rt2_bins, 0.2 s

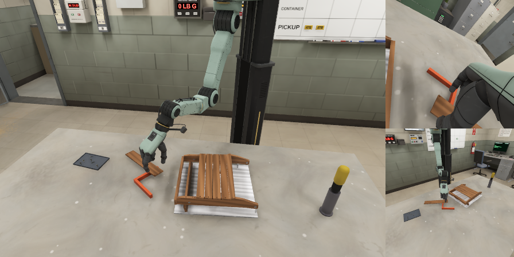R 602 386 69, -1 0 -100, 92 39 -1, 43, tips 19 14 149, 19 98 150, 8 53 89, -14 49 80. Base. Camera 716 1216 768, -29 -80 -53, -94 34 -1

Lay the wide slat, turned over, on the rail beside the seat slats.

0 128 128 116 128 128 128 162 128 128 128 128 128 128 128 128 128 128 128 128 128 128 128
